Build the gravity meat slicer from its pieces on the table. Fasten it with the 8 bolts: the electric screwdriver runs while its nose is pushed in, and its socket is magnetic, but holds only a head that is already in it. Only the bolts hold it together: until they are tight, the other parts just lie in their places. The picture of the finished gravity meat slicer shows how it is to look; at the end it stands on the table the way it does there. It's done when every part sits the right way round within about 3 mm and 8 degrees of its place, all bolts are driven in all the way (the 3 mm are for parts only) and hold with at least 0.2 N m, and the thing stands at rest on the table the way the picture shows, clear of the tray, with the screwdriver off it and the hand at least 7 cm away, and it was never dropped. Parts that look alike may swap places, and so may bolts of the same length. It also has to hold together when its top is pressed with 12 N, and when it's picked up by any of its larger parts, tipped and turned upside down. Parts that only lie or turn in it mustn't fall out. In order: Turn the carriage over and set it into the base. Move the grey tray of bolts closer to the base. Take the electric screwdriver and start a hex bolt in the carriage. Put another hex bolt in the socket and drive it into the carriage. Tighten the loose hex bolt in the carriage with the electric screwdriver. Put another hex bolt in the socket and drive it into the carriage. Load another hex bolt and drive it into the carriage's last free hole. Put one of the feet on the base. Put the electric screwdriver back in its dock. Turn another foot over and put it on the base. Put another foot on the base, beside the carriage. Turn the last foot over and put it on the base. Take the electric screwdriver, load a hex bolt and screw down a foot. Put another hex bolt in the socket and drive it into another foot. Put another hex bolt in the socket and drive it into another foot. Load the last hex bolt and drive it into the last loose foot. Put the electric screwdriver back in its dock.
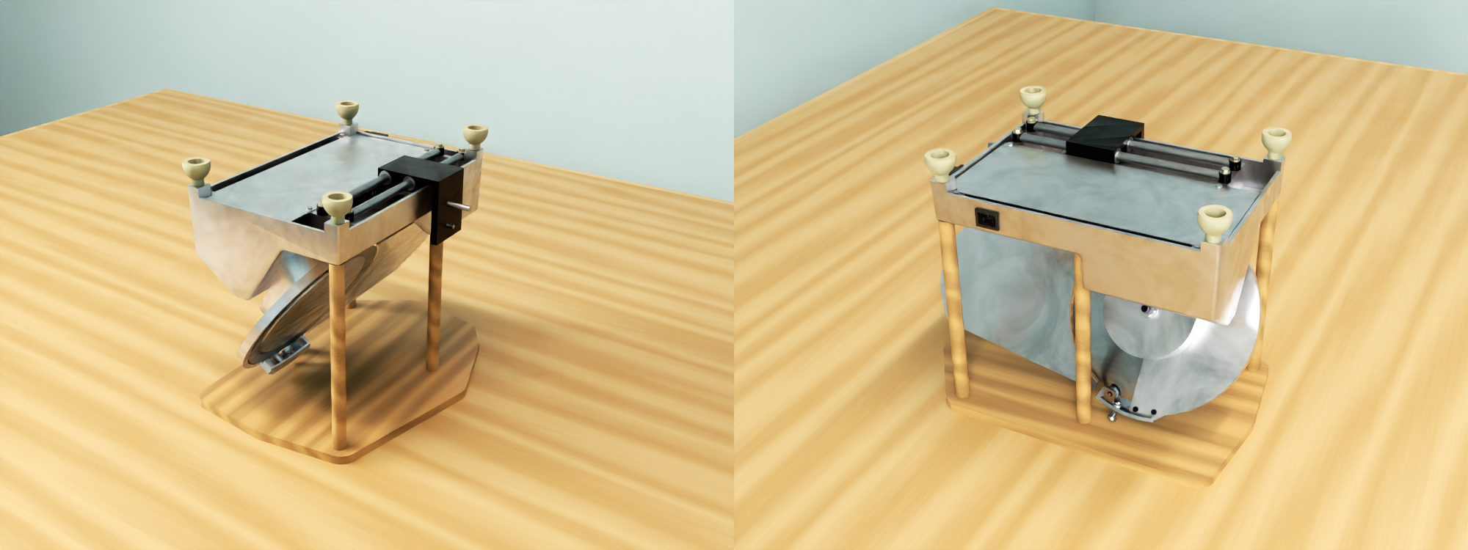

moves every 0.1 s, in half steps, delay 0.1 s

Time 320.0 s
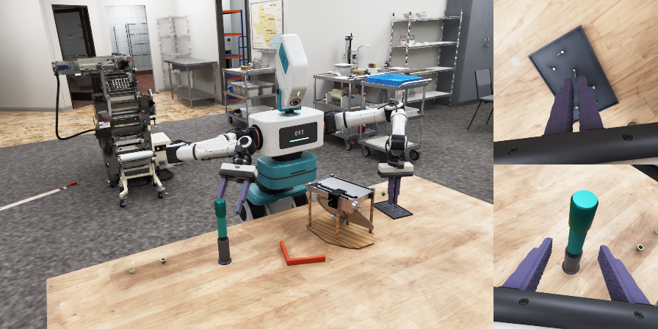C520 R474649542473564428407501536070e420618613 L641684617499600500400499500008e661603687

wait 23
R499502498500500500496 L500502500
R495508491 L500508500
R491516482500500500485 L500516500
R486528469 L500522500
R481536460500500500495 L500524500
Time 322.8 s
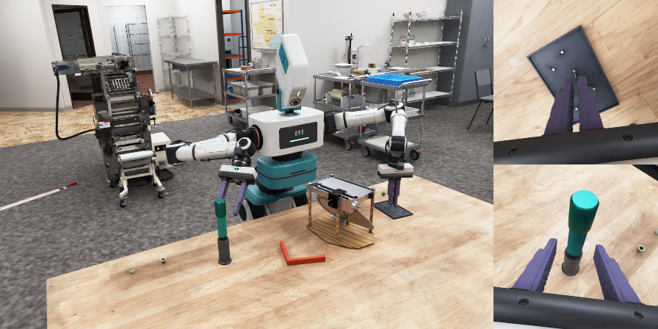C520 R473650540473565428407501535055e420618613 L641686617499600500400499500008e661603687

R480540459 L500520500
R483538461 L499516498500502500500
R486532466 L501510497
R491526473 L502506499500500500492
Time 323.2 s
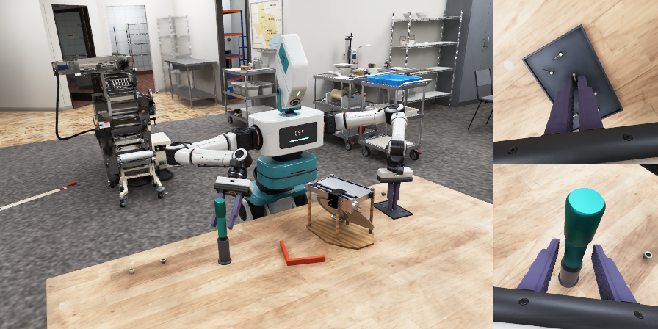C520 R469659532473565429407500536050e420619614 L641690617499600500400499501008e661605686

R494516483 L501504502
R497508490
hold
hold
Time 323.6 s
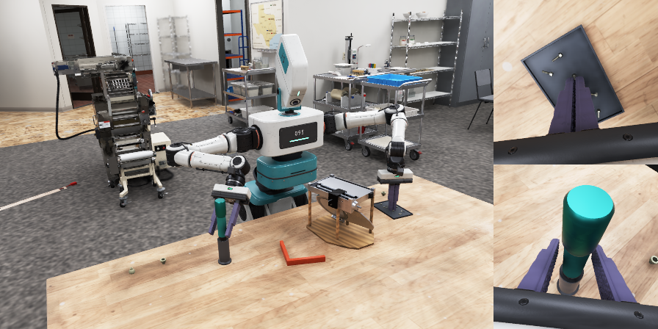C520 R467663527473565429407501536050e420619613 L641691617499600500400499501002e662606686

R500500500500500500460
R500500500500500500460
R500500500500500500460
hold
R500500500500500500465
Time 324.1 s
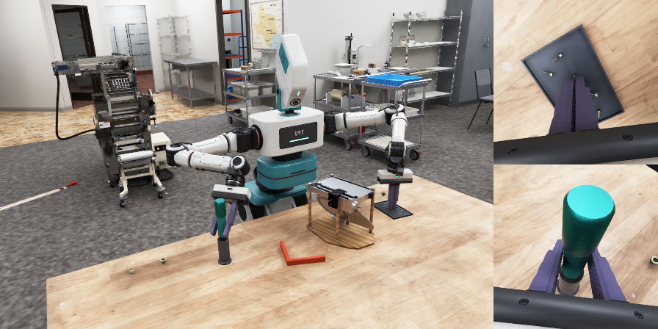C520 R467663527473565428406501535031e420619613 L641691617499600500400499501001e662606686

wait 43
R498500501 L500500500
R498492501e500488500 L500492500e498484497
R498476501e500472500 L500476500e498468497
R498454501e500456500 L499458498e499456498
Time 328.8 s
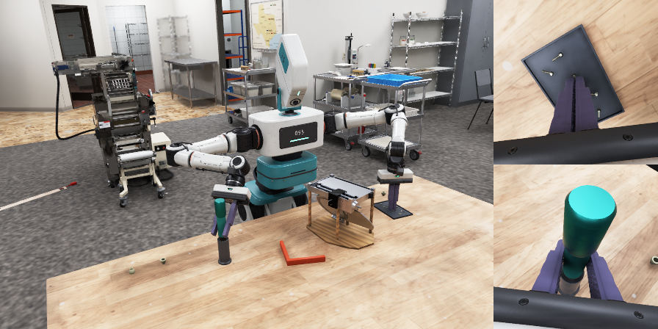C520 R467663527473565429406501535031e420619614 L641691617499600500400499501001e661604686

R503442501e500448500 L500450500e500450500
R503438501e502442499 L500444500e500444500
R503442501e502444499 L500446500e500444500
R502448499e500450500 L500452500e502450499
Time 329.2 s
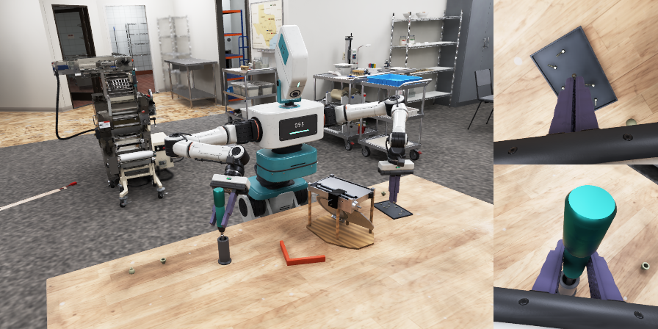C520 R467652527473565429407500535031e420608614 L641680616499600500400499501001e661594686

R500462500e500462500 L500464500e502462499
R500478500 L500480500
R501492502
hold
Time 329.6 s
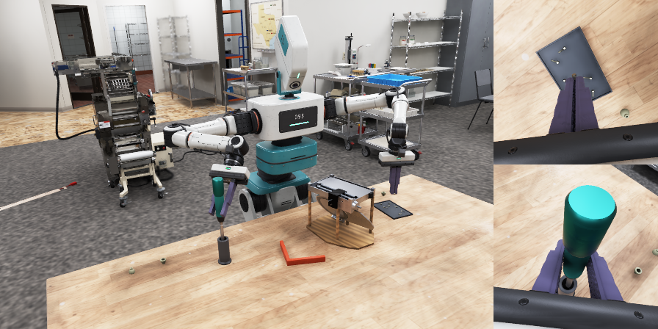C520 R467644527473565429406500535031e420600614 L641672616500600500400500501001e661585685

hold
hold
hold
L501500502
hold
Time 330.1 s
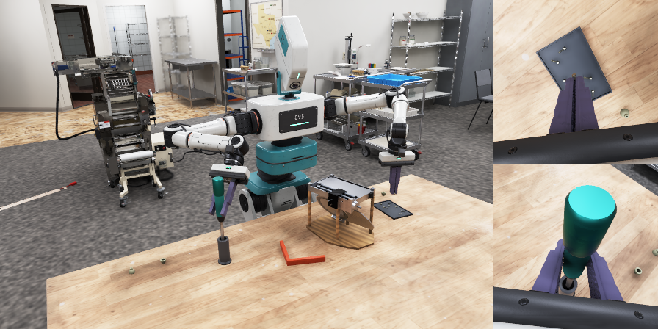C520 R467643527473565428406500535031e420600614 L641672616499600500400499501001e661586685

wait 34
R500496500
R500488500 L495496499496504505500
R501476502 L488490496491510512500
R505460504500498500500 L478482490483520522500
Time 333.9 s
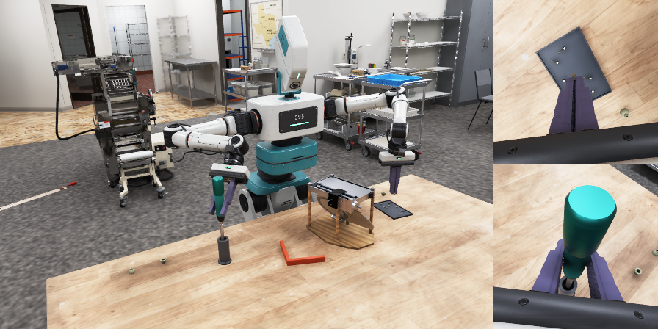C520 R467643527473565428406500535031e420600614 L641672616498600499400498502001e661586686

R513446506500496500500 L467476487475528532500
R531440512498490501500 L459466483466534540500
R552440520498484501500 L456458478456538543500
R572448529500478500500 L454452479449540543500
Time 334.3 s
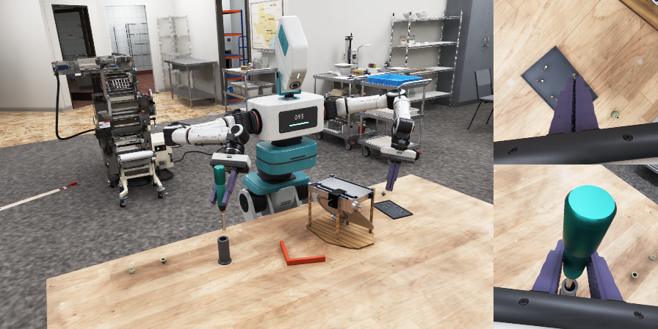C520 R469634528475565428406501533031e420599613 L635667614479597486404482520001e665590697

R586456537500474500500 L453450480446538542500
R590458541500470500500 L453448480442534540500
R590458541500470500500 L454448479438532537500
R592460540500470500500e525470476 L455446480436528534500
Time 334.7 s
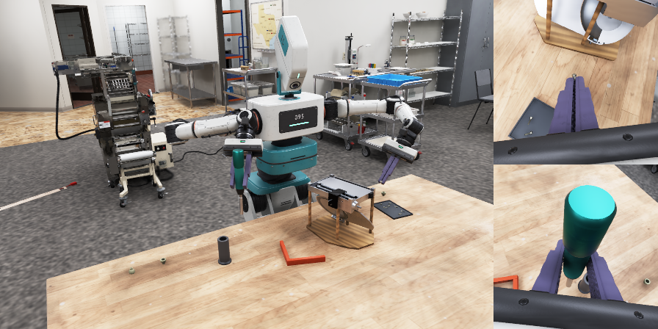C520 R485623535488564424401500516031e423595609 L625657609444575464423469555001e668601709

R596464538500470500500 L458446481435522532500
R597468540500470500500 L466452486439516527500
R597470544500472500500 L470460490448510522500
R597472544500472500500e540464473 L480470494463506516500
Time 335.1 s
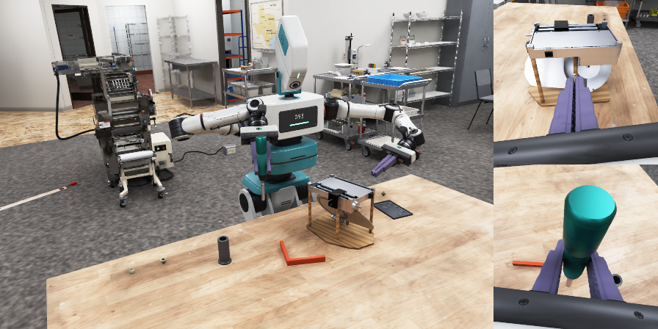C520 R509614545508564424400500490031e430589603 L615644604420533449443488581001e667611713

R598474546502470499500 L489480497477504509500e498514497
R596476547501470497500 L495490499490502506500
R596478547499470498500 L497498499497500502500
R595480545500470500500
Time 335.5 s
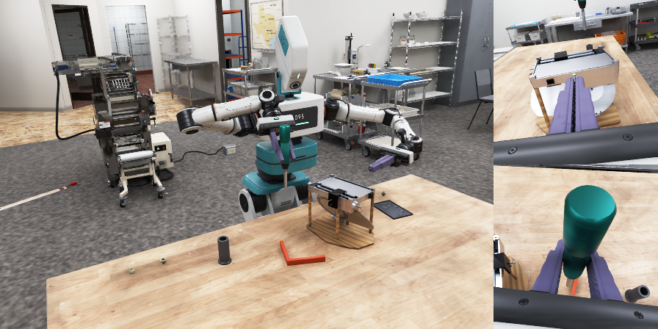C520 R530609556524564427405500469031e440581597 L612639603417515447446500584001e667615713

R597476544500470500500
R596474547500470500500e553470484
R596474550499470498500
R594474551499470498500
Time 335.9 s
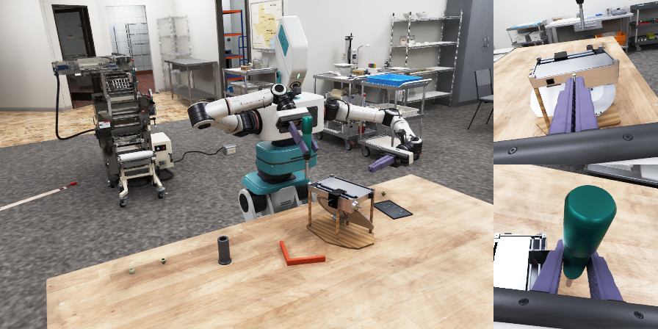C520 R551604566539565435415500448031e452574592 L612640603417515447446500584001e667616714

R593476549500470500500
R595476548502470499500e558478491
R595478548501470497500
R595484548499470498500
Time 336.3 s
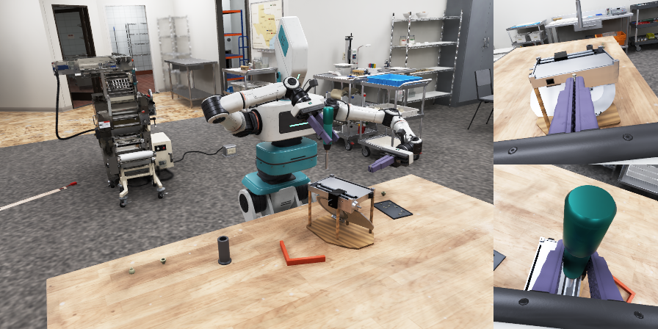C520 R572599577553565445428500430031e466569589 L612640603417515447446500584001e667616714

R596490550499470498500
R596496550499470498500e562494495
R593500549499470498500
R595500548499470498500
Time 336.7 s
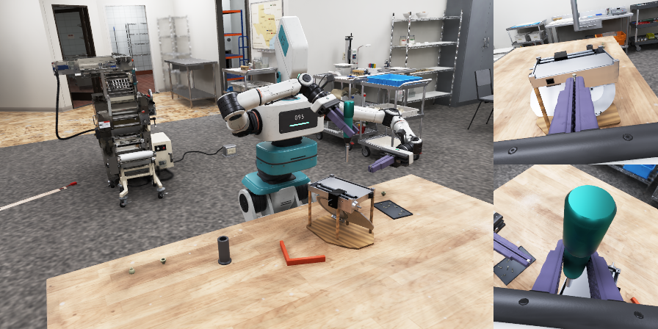C520 R593597588564565459446500416031e481567588 L612640603417515447446500584001e667616714

R595498548501472497500
R583500543502474499500
R565502538499478498500
R542504523499486498500e528504504
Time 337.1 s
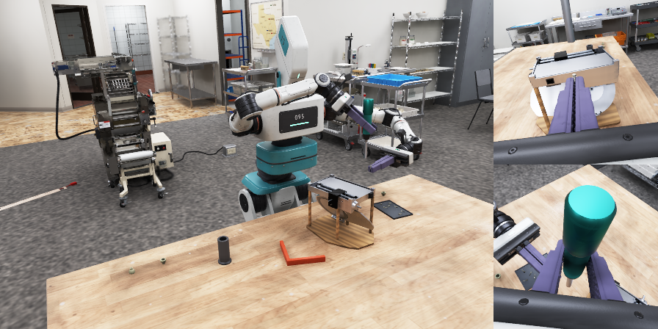C520 R613598599571565473465500406031e496569588 L612640603417515447446500584001e667616714

R521506511499494498500
R507504503
R500504500
hold
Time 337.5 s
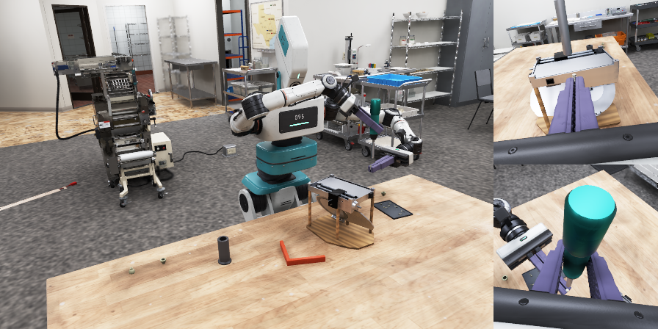C520 R619599602574564478471500404031e501569589 L612640603417515447446500584001e667616714

hold
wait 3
R500498500500498500500
hold
hold
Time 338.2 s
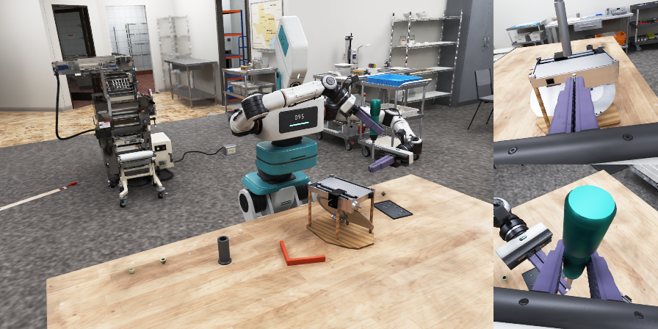C520 R619600602574564478472500404031e500570589 L612640603417515447446500584001e667616714

hold
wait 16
R498502501
R496508500
R494514501
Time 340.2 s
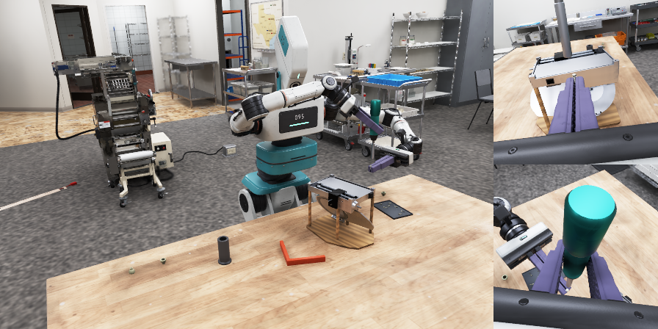C520 R619600602574564478472500404031e500570589 L612640603417515447446500584001e667616714

R494520501
R496518500
R498514501
R498512501
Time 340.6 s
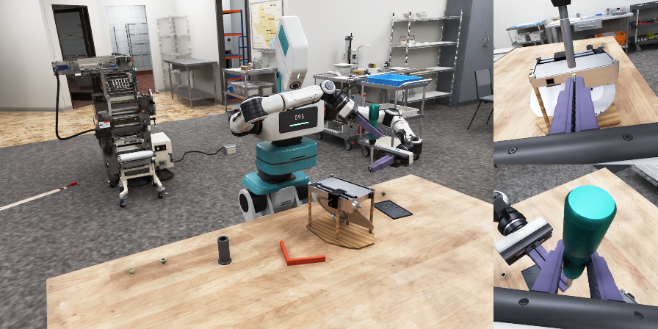C520 R618604602574564478472500404031e499572587 L612640603417515447446500584001e667616714

R498512501 L500498500
R499512498
R500512500
R498510501
